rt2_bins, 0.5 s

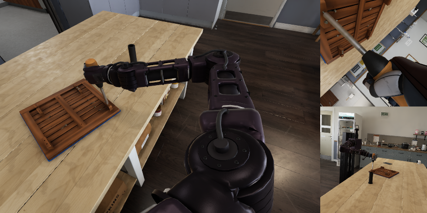R 593 -275 951, 90 -42 -12, 39 90 -21, 0, tips 31 51 88, 16 31 69, 5 25 65, -7 21 62, -18 23 63. Base. Head -51 50. Camera 99 -62 1302, 41 -50 -77, -77 -63 0

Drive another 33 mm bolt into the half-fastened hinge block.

0 128 128 126 128 128 128 255 128 127 129 129 128 128 128 128 128 128 128 128 128 128 128 128 128 128 128 128
